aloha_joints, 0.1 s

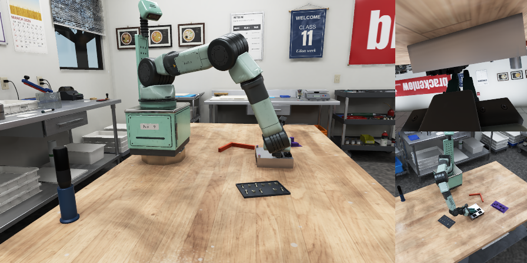R joints 33 76 19 89 55 60 25, 492 8 71, 12 92 -36, -99 13 0, 12. Camera 391 -1065 372, -21 95 -22, 98 21 -2
[0.584, 1.319, 0.328, 1.552, 0.963, 1.055, 0.439, 0.13]

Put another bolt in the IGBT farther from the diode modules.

[0.589, 1.294, 0.330, 1.569, 0.964, 1.058, 0.446, 0.25]
